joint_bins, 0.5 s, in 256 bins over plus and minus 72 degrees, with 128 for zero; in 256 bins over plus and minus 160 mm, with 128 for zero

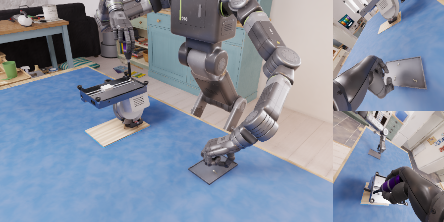R joints 67 29 -50 108 78 -84 -1, 424 -24 320, -1 2 -100, 34 94 2, 28, tips 16 27 125, 24 70 125, 6 70 125, -10 43 56, -22 42 51. L joints 38 53 -37 50 105 -72 -90, 463 461 36, 1 -3 -100, -42 91 -3, 4, tips 18 -33 106, 18 -61 107, 6 -43 74, -10 -40 66, -21 -39 59. Torso joints 342. Base. Camera 1058 834 621, -62 -62 -49, -71 70 0

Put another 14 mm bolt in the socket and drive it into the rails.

128 127 128 127 127 128 127 34 128 128 128 128 128 128 128 128 128 128 128 128 128 128 128 128 128 128 128 128 128 128 9 128 128 128 128 128 128 128 128 128 128 128 128 128 128 128 128 128 128 128
